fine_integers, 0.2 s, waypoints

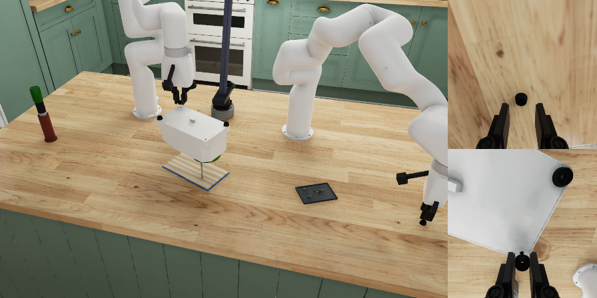R 313 -64 239, 0 0 -100, 1 -100 0, 16. L 467 738 57, 0 0 -100, -98 18 0, 30. Camera 1362 370 815, -79 -21 -58, -26 97 0
31338,-6353,23868,-31386,-117,-24,1640,46665,73824,5746,20153,-24064,8,2985

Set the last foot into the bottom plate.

31320,-6357,23401,-31424,131,-44,1373,46629,73749,5727,20155,-24063,8,2985
